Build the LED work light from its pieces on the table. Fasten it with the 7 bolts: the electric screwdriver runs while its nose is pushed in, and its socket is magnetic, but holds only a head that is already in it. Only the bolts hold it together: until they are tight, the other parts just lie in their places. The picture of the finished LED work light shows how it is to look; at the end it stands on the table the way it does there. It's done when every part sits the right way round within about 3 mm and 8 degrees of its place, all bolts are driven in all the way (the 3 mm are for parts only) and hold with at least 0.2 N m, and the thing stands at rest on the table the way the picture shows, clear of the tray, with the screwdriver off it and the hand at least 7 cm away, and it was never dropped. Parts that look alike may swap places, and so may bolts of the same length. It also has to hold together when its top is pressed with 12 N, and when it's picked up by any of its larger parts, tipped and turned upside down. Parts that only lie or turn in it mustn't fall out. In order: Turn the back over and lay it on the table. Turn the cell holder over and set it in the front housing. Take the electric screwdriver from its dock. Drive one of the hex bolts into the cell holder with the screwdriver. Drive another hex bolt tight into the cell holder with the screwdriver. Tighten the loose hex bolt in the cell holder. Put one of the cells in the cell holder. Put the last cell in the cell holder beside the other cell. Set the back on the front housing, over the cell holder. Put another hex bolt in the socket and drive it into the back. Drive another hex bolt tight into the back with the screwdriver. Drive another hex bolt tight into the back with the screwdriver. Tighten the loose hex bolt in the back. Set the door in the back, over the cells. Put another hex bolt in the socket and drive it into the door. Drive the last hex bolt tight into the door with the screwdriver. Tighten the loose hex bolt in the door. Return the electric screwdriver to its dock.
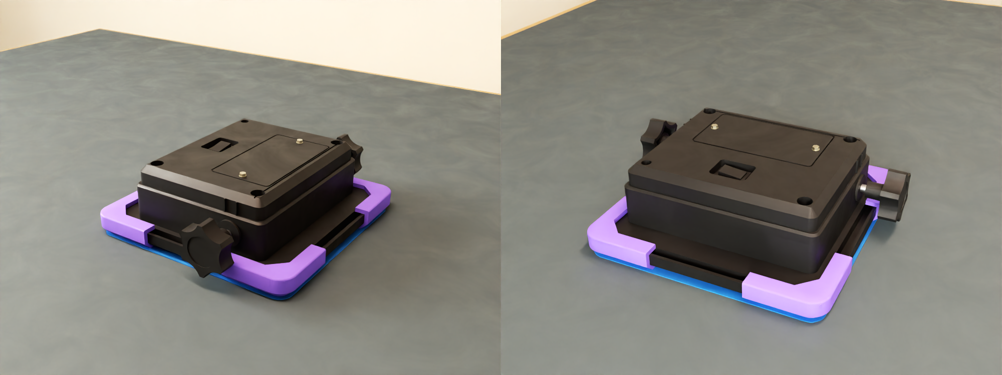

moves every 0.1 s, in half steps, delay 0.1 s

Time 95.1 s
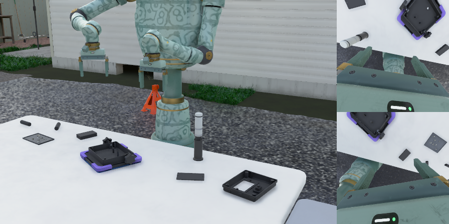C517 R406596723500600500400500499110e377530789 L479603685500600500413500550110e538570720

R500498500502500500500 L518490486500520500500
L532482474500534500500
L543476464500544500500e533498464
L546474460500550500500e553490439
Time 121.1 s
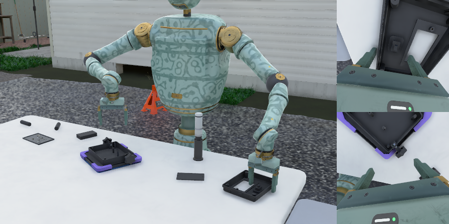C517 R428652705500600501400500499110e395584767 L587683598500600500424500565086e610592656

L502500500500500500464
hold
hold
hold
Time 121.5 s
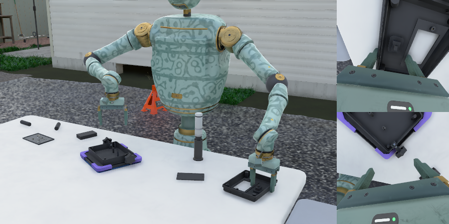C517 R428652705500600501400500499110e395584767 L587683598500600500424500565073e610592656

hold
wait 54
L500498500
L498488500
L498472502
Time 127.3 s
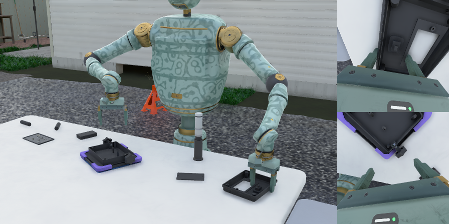C517 R428652705500600501400500499110e395584767 L587682598500600500424500565073e610592656

L500448502
L504426501
L504412501
L500404502
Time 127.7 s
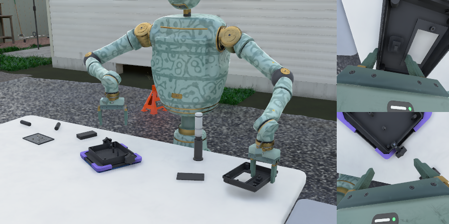C517 R428652705500600501400500499110e395584767 L587669598501600500424501565073e618584656

L500398502
L500392500
L500390500
L498392498
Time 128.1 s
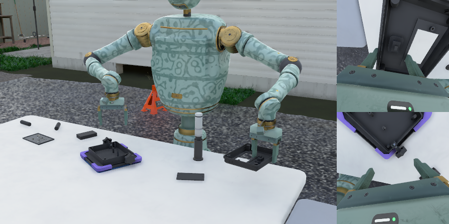C517 R428652705500600501400500499110e395584767 L587647598500600500424501565073e624572657

L498392498
L498394498
L498392498
L498392498
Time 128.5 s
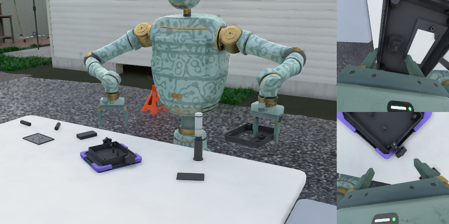C517 R428652705500600501400500499110e395584767 L587625598500600500424500565073e627564658

L491394507503500505500
L477402519507500509500
L453430536512498518500
L428462551517496525500
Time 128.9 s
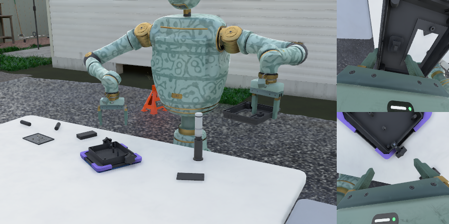C517 R428652705500600501400500499110e395584767 L582606602494600504424493565073e628559657

L411486560522496529500
L404494567524496532500
L402500569524496534500
L404502569522498533500
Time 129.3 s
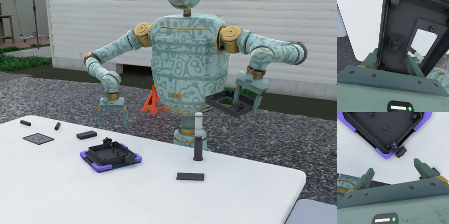C517 R428652705500600501400500499110e395584767 L563605615473595519426467559073e627560657

L406502570522498533500
L408500568522496533500
R509490493497502490500 L408498568524496534500
R520478485493506475494 L406496566524496534500
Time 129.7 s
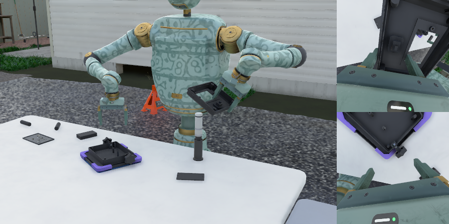C517 R429652704503600500400503500110e395584768 L544606629453582532435443551073e627564657

R534460472488512456500 L406496566522496533500
R543444464484516439496 L408498564522496531500
R550432459480518429500 L408500564522496531500
R551424455478520424495 L405500561522496533500
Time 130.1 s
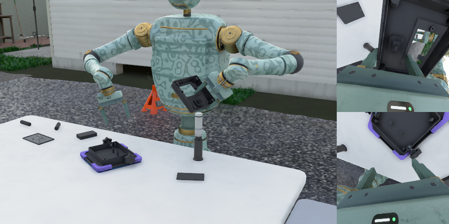C517 R438641697541591488409542508100e394582772 L525606643436564542449423538073e623572655

R549420454478520422500 L407498562522496533500
R550416457478520422496 L410496564522496533500
R550414459478520422500 L412492565522496533500
R548412458478520422495 L411490562522496533500
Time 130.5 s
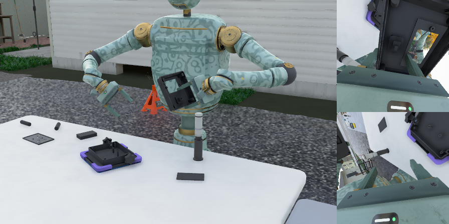C517 R448624688578553468446584509091e396585777 L506606656423540549467409524073e616585655

R544414458478520422500 L413492561522496531500
R543414455478520424500e554588505 L413494559522496531500
R544430458483516437500e569602495 L418494553520496529500
R546452462488512456500e573592486 L425494548518496527500
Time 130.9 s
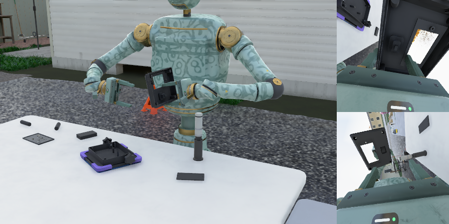C517 R457607679588504453495600499086e405600777 L488605668416515551487401509073e604601659

R543472470491506475500e559566482 L438496538515496522500
R535490479497502490503 L453496530512496518500
R522498489 L473496518
R508498497500502500495
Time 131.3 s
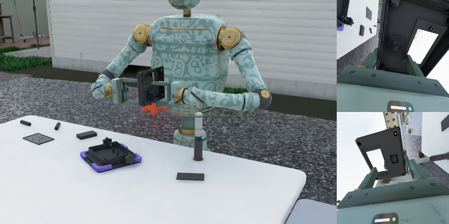C517 R464604674587493450506600496089e413609773 L478604675414500550499400500073e595611665

hold
hold
hold
R500500500
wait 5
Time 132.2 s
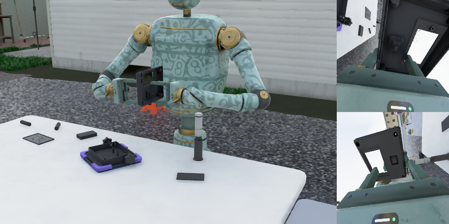C517 R464604674586493450506600496084e413609774 L477604675413501550499400500073e595611665

hold
L500498502
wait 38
R506498497
R515498492
R526498485498498498500
R535498483
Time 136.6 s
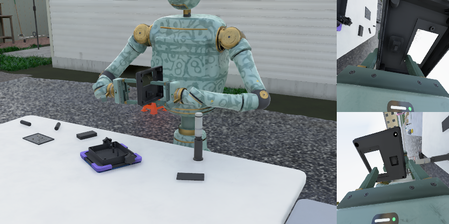C517 R466604673586493450506600496084e415610771 L477604675413501550499400500073e595611665

R537498483
R528498486500500498500
R520498489
R516500490
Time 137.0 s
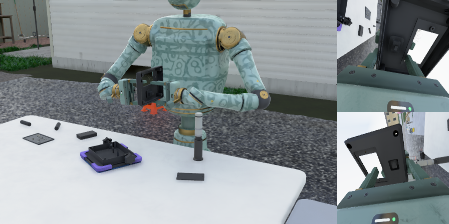C517 R473604669587491451508600496084e417613767 L477604675413501550499400500073e595611664

R511500493
R506500497
hold
hold
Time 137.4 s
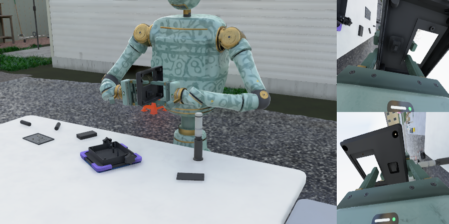C517 R475604668587491451508600496084e418613766 L477604675413501550499400500073e595611665

R500498502500500500466
hold
hold
L500500500
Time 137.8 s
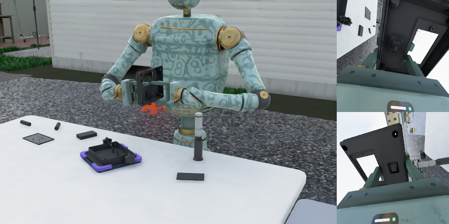C517 R475604668587491451508600496070e418613766 L477604675414501550499400500073e595611664

hold
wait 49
L500500500500500500514
hold
hold
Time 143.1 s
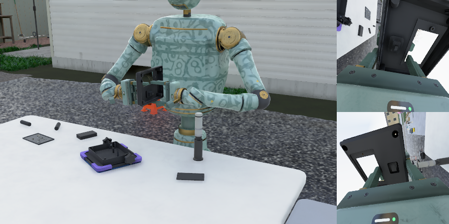C517 R475604668587491451508600496070e418613766 L477604675414500550500400500087e595611665

hold
L504498501
L517498494
L532500484
L548502472
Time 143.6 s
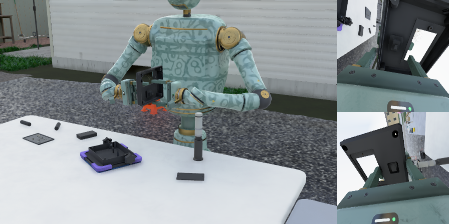C517 R475604668587491451508600496070e418613766 L481604673413500550500400500087e598610665

R498500502500500502500 L562502464
R483502508503500506500 L570504459495502495500
R462506513508500513500 L575508458488506488500
R439514520513502522500 L580516459475510476500
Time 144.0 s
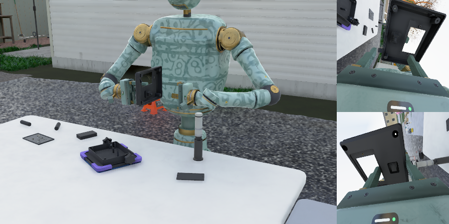C517 R471604669587497450503600499070e414610768 L495605665414506551496400504087e609603665

R422520525518502529500 L587522458466512465500
R413524532522502533500 L591524456461514460500
R408526536521500535500 L593524452459516458500
R404524539521500535500 L594524450457516458500
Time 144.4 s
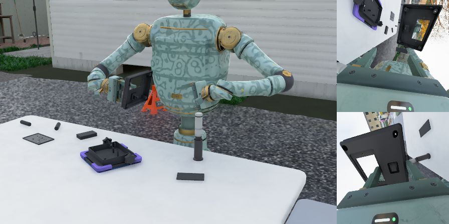C517 R453609675584524451480597513070e402597775 L513610655426541553472409532087e619585659

R402520539521502535500 L594524448457516458500
R400520539523502536500 L596522447458516456500
R402520539523502536500 L596520447458516456500
R402522537523502536500 L594518446458516456500
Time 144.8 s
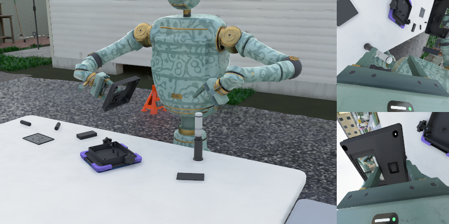C517 R432614684573552456456585529070e395583780 L533614644449575541453435560087e624572657

R402522537521502535500 L594520448460516456500
R400522537521502535500 L597520445459516458500
R398520536523502536500 L595520443457516458500
R397518540523502536500 L588516446459514460500
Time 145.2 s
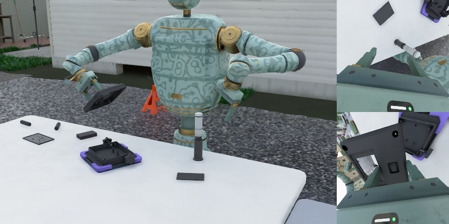C517 R411619691556575465437566542070e392575782 L553619633478596520447471580087e628565658

R395518542523500538500 L577512452465512465500
R395522544523500538500 L560508464476510472500
R395522542523502536500 L540504475482506481500
R397520540523502536500 L520502487
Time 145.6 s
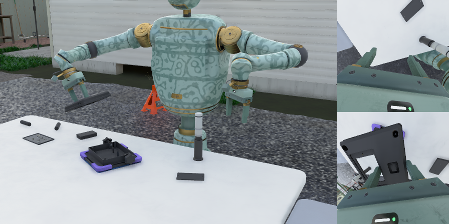C517 R389623700533592479424539551070e391571781 L565620625498600502450498586087e629562659

R402518539521502535500
R410526536520502533500
R421540531518500529500
R447558519513500520500
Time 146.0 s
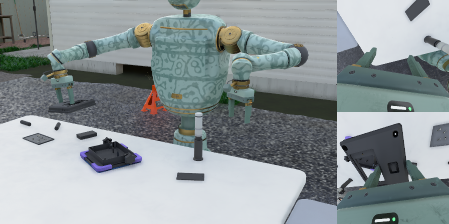C517 R369629708511599493418513556070e391571779 L566621624500600500450500586087e630562660

R472572510507500511500
R492578503
R500578500
R502580500
